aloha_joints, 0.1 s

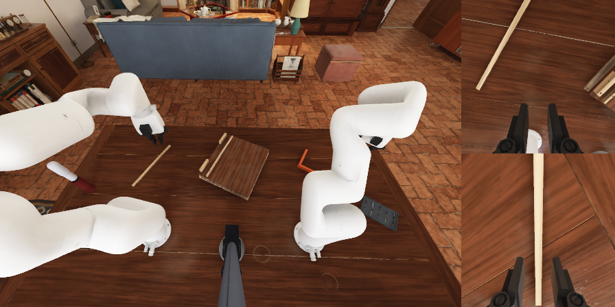R joints 4 41 -54 103 39 57 151, 484 -698 88, 0 0 -100, -59 -81 0, 29. L joints 11 -29 -11 141 -6 67 14, 389 337 242, 0 0 -100, 17 -99 0, 21. Camera -87 2 799, 59 2 -81, 3 -100 0
[0.201, -0.508, -0.191, 2.466, -0.103, 1.175, 0.242, 0.24, 0.071, 0.709, -0.940, 1.796, 0.673, 0.997, 2.628, 0.33]

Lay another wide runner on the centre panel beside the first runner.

[0.201, -0.508, -0.191, 2.466, -0.103, 1.176, 0.242, 0.24, 0.043, 0.759, -0.890, 1.813, 0.724, 0.935, 2.598, 0.33]
